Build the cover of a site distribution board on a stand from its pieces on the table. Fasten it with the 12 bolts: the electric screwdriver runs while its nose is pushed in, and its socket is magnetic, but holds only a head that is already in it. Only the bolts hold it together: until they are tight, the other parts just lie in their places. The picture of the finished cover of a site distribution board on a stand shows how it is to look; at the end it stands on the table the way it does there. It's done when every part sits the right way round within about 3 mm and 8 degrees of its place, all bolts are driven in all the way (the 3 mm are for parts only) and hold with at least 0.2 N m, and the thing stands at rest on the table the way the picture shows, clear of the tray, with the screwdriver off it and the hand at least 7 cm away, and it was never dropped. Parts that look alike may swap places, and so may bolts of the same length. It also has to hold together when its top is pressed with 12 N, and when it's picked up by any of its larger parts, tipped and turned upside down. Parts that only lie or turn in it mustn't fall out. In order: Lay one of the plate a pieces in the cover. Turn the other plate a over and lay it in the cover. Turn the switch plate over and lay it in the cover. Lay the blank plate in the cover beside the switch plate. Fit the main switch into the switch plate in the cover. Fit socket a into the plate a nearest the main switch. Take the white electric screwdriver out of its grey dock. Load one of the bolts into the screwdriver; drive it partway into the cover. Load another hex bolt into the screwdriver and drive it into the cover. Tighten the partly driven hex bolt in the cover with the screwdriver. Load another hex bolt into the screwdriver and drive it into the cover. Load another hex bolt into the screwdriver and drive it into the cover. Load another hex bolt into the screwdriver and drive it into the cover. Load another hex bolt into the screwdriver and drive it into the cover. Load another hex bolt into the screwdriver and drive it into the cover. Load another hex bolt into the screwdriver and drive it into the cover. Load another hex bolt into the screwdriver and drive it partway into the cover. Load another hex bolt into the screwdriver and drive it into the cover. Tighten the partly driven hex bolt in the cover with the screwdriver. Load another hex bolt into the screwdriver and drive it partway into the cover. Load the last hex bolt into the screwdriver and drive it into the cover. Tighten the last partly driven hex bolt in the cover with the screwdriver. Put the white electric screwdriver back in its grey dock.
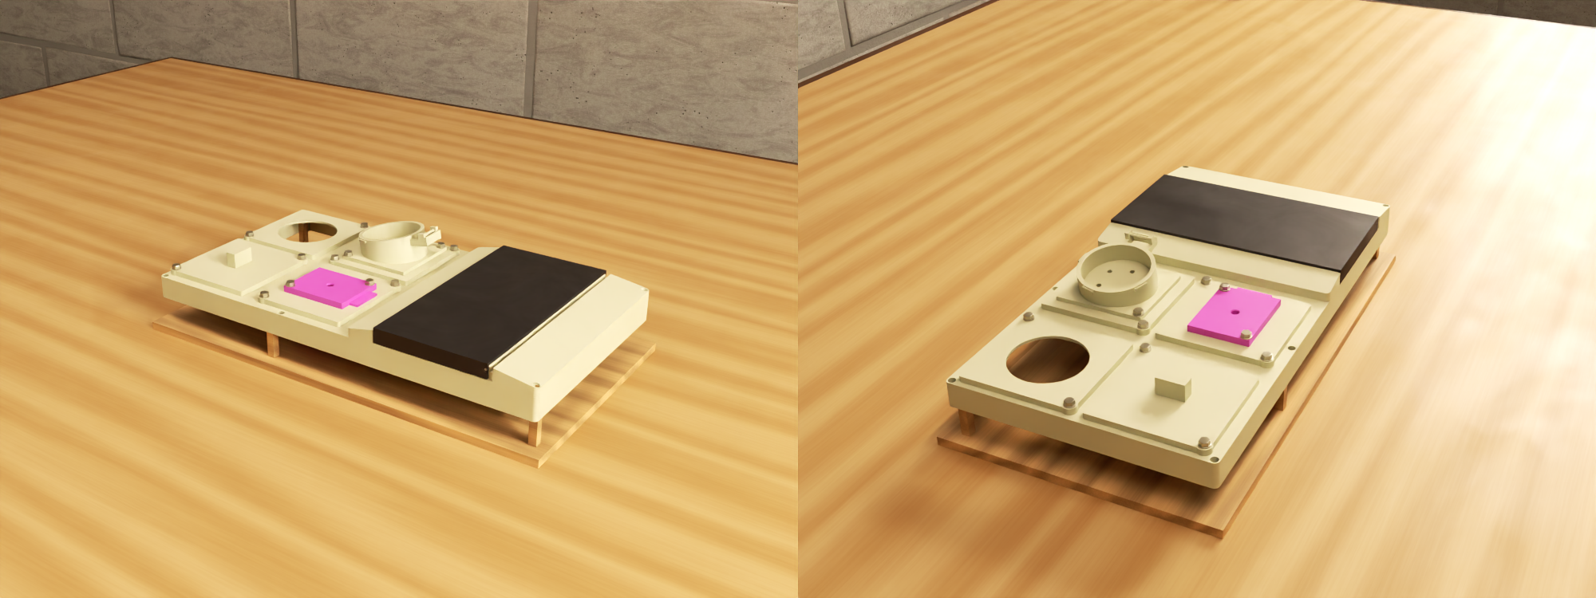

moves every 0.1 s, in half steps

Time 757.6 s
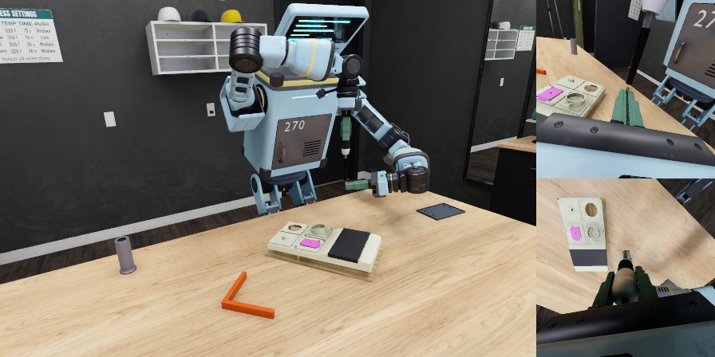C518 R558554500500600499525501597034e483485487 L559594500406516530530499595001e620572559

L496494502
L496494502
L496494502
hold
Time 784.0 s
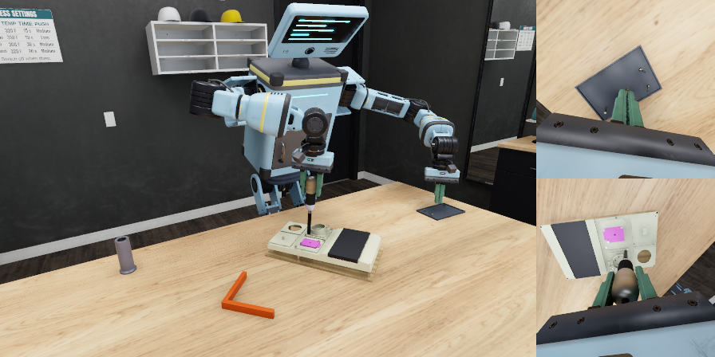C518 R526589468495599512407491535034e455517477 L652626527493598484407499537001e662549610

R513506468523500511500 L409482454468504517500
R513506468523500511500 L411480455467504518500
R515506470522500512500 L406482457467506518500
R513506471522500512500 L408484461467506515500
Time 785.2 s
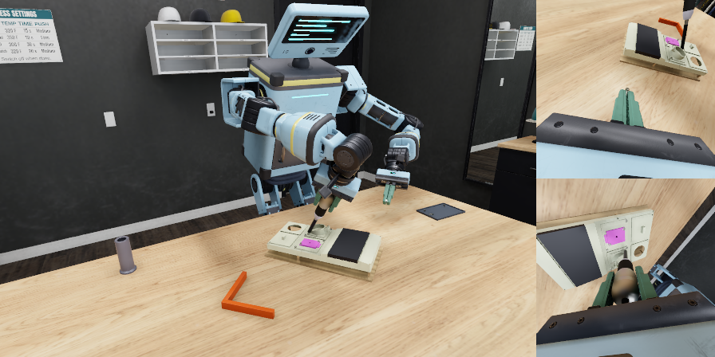C518 R532591454477583551411461525034e490530478 L593613502457554428413497549001e653569608

R517436514493500496500 L411474464467504515500
R529428530486500495500 L411476466468504517500
R544434552478500491500e460436496 L411476466468506517500
R555448567474500487500 L418480467469504515500e426572488
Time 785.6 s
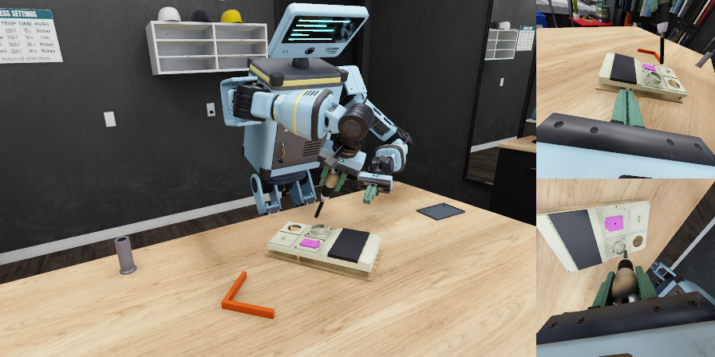C518 R539577460481589542410467528034e484518477 L573607495449530419415499553001e641583605

R555452570473500485500 L437486474475502512500
R552454570471500487500 L454490482482502508500e449540493
R556454572470500485500 L477490489
R561462573471500487500 L491496497497500503500
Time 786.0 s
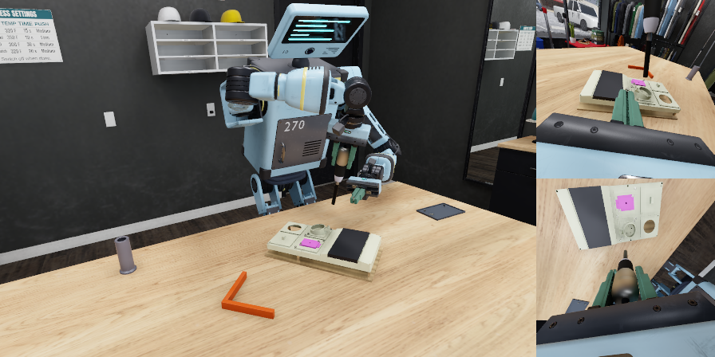C518 R550568475491597521407484534034e480508478 L563605490447515417416501554001e630592603

R560468570471500487500e525454515
R556476563474500487500 L501500501500500500500
R540492545481500491500 L501498501
R524506525490500493500
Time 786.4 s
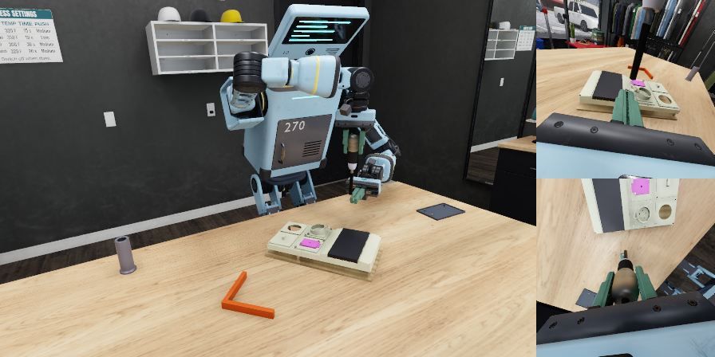C518 R562563488499600502406498535034e486500481 L563604490447515417416501554001e630593604

R509510508 L499500499
R501504501500500500500
hold
hold
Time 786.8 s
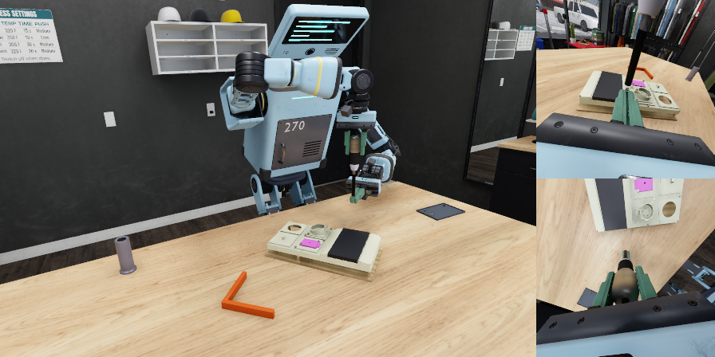C518 R563564489500600500407500536034e487500481 L563604490447515417416501554001e630593603

hold
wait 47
L500498497
L497498494
L496498493
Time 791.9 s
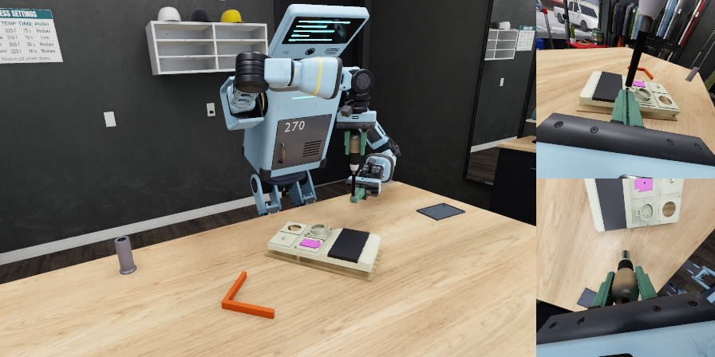C518 R563565489500600500407500535034e487500481 L563604490447515417416501554001e629593603

L497496494
hold
L500496500
L499496501
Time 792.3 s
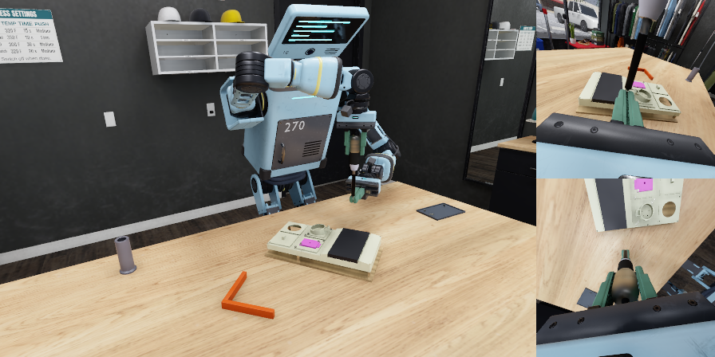C518 R563565489500600500407500535034e487500481 L562603489447515417416501554001e629593602

hold
R500498500500506500500 L500498500
R500500497500520500500
R500502497500538500500 L500498500
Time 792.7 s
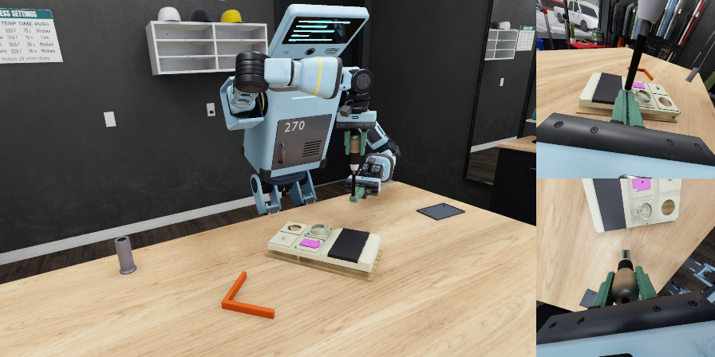C518 R563564489500600501409500541034e487500481 L562603489447515417416501554001e629593602

R500500497500556500500 L501496501
R500498500499568501500e502482507 L500494503
R500500500499572501500 L499496501
R499502499497570500500
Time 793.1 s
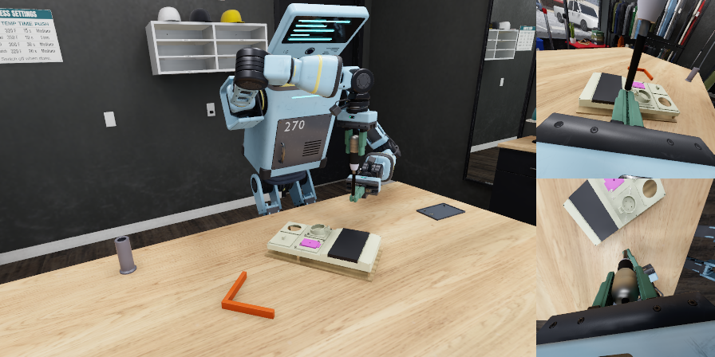C518 R563564489500600501438499578034e487497482 L562602489447515417416501554001e629593602

R500504497497570500500
R500498497499572501500e502482507
R500498497499572501500 L500498500
R500498500499572499500 L503500500
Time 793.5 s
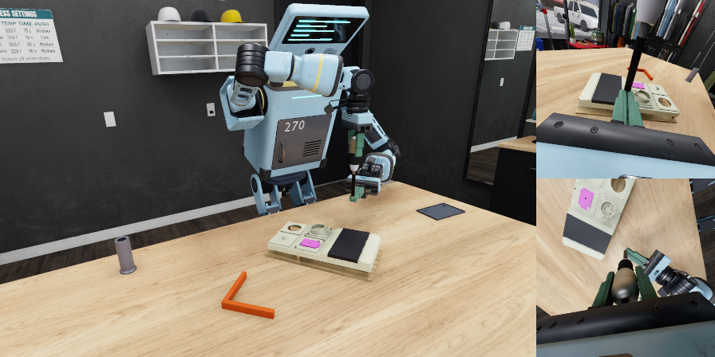C518 R563565489500600501486499599034e487495483 L562603489447515417416500554001e629593602

R499498499497570500500
R499498499499556501500 L499500501
R499498499499530501500
hold
